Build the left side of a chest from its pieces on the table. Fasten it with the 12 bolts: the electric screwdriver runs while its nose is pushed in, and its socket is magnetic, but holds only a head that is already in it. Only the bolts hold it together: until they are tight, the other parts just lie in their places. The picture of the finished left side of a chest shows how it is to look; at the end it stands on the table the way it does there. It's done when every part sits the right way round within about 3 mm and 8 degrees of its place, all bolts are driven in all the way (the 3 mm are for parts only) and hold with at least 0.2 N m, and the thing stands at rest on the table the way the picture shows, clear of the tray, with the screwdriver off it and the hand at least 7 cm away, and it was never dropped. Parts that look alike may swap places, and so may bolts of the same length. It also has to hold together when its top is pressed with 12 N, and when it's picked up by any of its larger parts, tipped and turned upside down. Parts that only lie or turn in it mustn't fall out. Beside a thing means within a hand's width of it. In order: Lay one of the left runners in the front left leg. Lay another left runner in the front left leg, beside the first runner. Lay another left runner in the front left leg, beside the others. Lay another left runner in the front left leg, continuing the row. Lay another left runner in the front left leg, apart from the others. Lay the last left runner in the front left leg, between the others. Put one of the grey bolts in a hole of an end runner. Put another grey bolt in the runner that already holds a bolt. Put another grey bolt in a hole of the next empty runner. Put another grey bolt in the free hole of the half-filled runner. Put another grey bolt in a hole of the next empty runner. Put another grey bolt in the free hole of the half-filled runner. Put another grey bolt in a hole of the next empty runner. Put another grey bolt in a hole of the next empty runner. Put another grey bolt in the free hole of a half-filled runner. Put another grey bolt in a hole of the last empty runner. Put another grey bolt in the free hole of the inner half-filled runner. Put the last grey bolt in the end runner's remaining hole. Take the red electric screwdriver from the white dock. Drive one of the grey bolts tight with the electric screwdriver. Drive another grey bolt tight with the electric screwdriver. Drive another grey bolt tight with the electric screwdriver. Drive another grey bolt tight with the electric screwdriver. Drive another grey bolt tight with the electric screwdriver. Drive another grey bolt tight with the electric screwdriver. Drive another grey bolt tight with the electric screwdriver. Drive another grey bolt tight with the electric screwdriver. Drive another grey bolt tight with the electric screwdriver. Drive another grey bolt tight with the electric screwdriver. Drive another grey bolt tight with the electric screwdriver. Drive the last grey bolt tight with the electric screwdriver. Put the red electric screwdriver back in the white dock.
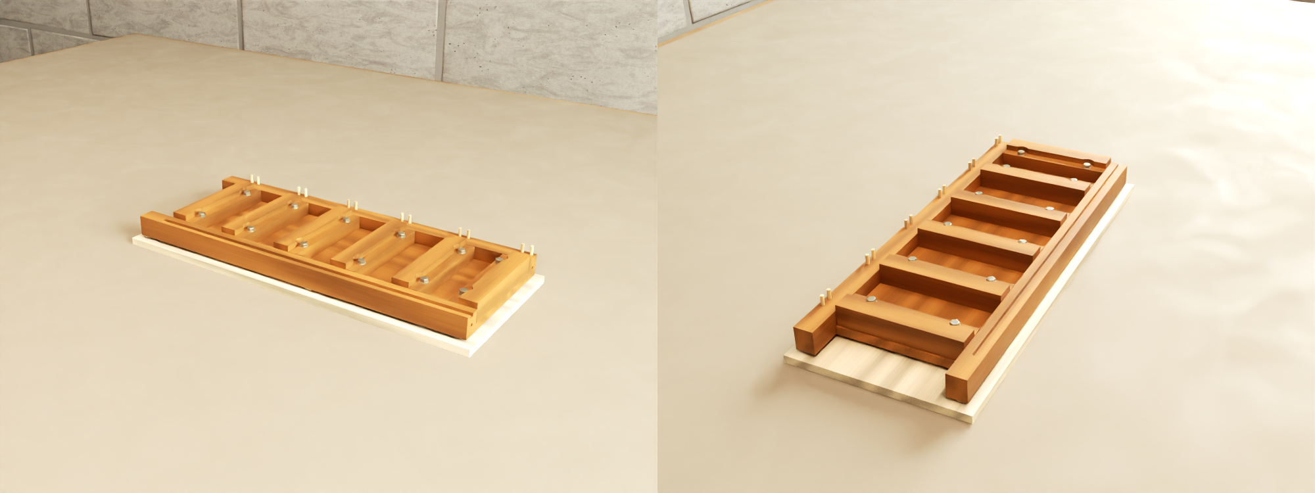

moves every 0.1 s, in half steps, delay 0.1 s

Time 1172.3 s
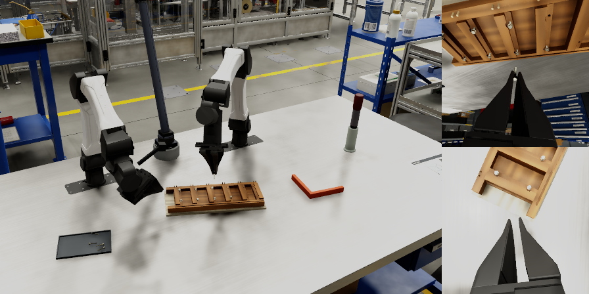C528 R456700538544585531564495423011 L510699559503595468598490480006

R441532405488524530500 L599526480525490509500
R435532408489524528500 L592526488522490510500
R428528411490526529500 L571530492517492507500
R424524418492526530500 L546532496510494506500
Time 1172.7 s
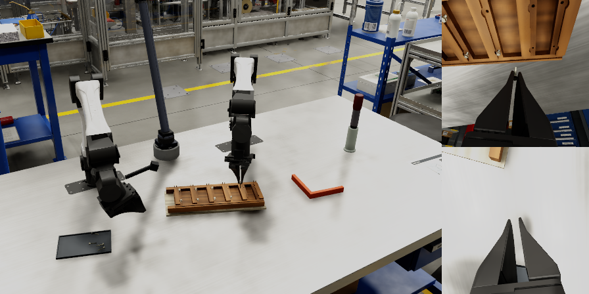C528 R446705521532593518553498415011 L526703556500598482599497486006

R421522424492524530500 L524528498
R417522431493524528500 L508524498
R415522438494524527500 L502520501
R419518445495522525500
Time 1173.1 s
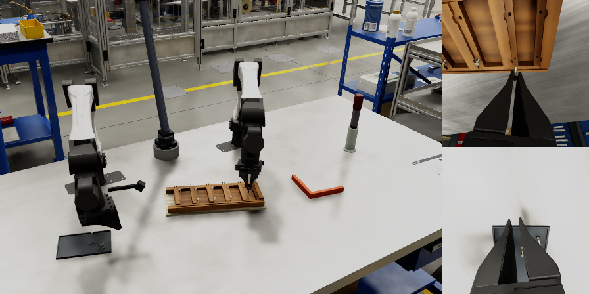C528 R428710505514599508536502407011 L530707555499599485599499488006

R434512458495518520500 L498506499499502502500
R454508472497512514500
R476504486
hold
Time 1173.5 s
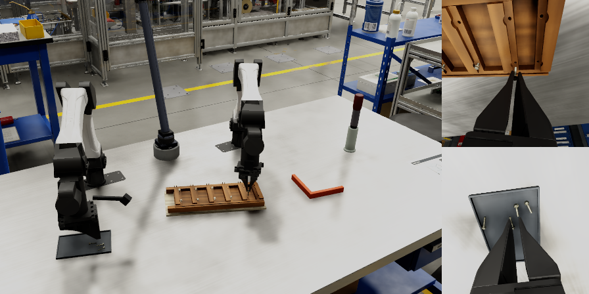C528 R419711499504600505527504404011 L530708555499599485599500488006

R496502495
hold
hold
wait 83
R498502499501502503503
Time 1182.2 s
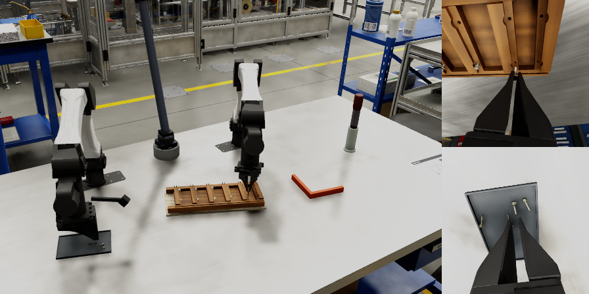C528 R419711499505600505527503404011 L530708556499599485599500488006

R502504501
R505510503500500500497 L498504499502500501500
R514514508 L497508498
R519518511502498501500 L499510497502500501500
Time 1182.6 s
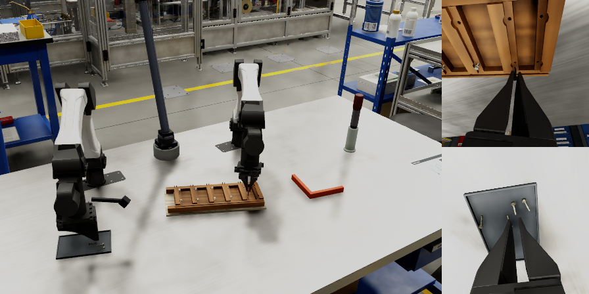C528 R420713500504600504527503404005 L530709556499599486599500488006

R518516508502498501497 L497512496502502501500
R514514503 L497514496
R507512499 L497512496
R503512502 L497504498
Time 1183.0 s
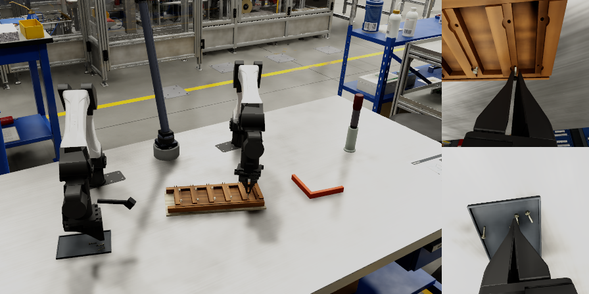C528 R423715500504600505528503404000 L530710555499599486599500487006

R501512503 L496500503499500502500
R501514503 L495502504
R502514501 L493502508
R503512499 L497502510500500500500
